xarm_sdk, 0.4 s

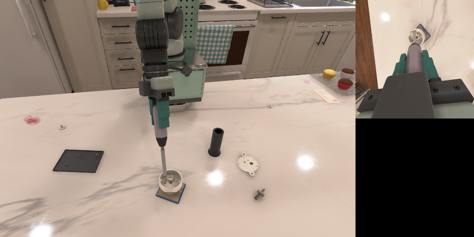R 421 -109 234, 41 0 -91, -85 -38 -38, 32. Camera 847 -150 596, -76 16 -63, 19 98 2
arm.set_servo_cartesian([420.9, -109.1, 233.8, -157.5, -8.8, -69.6])
arm.set_gripper_position(287)

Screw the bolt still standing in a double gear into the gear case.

arm.set_servo_cartesian([419.8, -110.8, 256.5, -157.5, -8.9, -69.6])
arm.set_gripper_position(137)
